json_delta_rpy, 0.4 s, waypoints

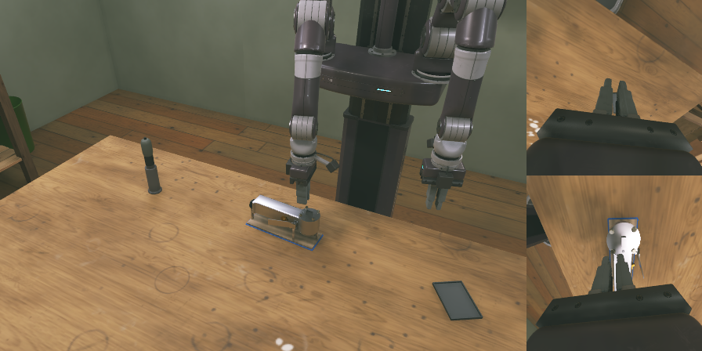R 435 -45 127, 0 4 -100, 99 12 0, 12. L 352 290 172, 0 0 -100, -32 95 0, 13. Base. Camera 1330 327 861, -72 -40 -56, -48 88 -1

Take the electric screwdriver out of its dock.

{"right": {"position": {"x": 0.4, "y": -0.3, "z": 1.7}, "rotation": {"roll": 0.0, "pitch": 0.1, "yaw": 0.0}}, "left": {"position": {"x": 0.2, "y": -0.1, "z": 0.0}}, "base": {"forward": 0.0, "left": 0.1, "turn_left": 0.0}}
